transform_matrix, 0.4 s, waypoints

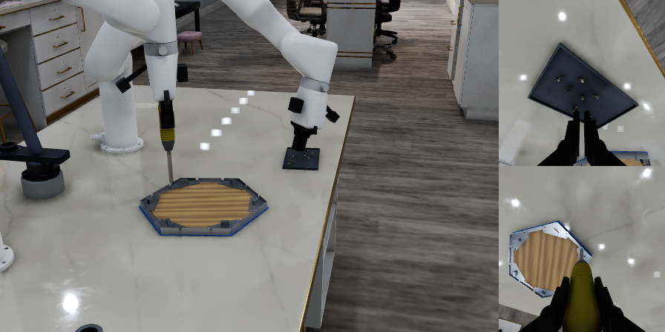R 316 67 197, 0 0 -100, -45 89 0, 34. L 597 331 53, -20 -19 -96, 69 -73 0, 6. Camera 814 -1153 620, -22 89 -39, 97 23 -2
right matrix: -0.892 -0.452 0.003 0.316 -0.452 0.892 0.004 0.067 -0.005 0.003 -1.000 0.197; gripper: 0.034
left matrix: 0.700 0.687 -0.197 0.597 0.661 -0.727 -0.187 0.331 -0.272 0.000 -0.962 0.053; gripper: 0.006

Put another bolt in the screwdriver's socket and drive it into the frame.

right matrix: -0.892 -0.452 0.003 0.317 -0.452 0.892 0.004 0.066 -0.004 0.002 -1.000 0.194; gripper: 0.000
left matrix: 0.678 0.709 -0.194 0.601 0.682 -0.705 -0.193 0.335 -0.274 -0.001 -0.962 0.033; gripper: 0.008
